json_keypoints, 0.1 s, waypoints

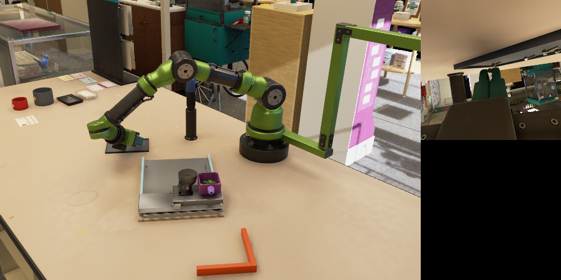R 318 -296 30, -79 -31 -53, 36 -93 -1, 5. Camera 991 820 658, -60 -67 -44, -75 66 2
{"arm": {"points": [412.7, -259.8, 94.2, 313.5, -284.7, 30.1, 322.7, -308.1, 30.0]}}

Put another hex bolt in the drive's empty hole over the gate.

{"arm": {"points": [413.4, -249.7, 133.8, 318.9, -272.2, 62.7, 327.4, -290.2, 59.9]}}
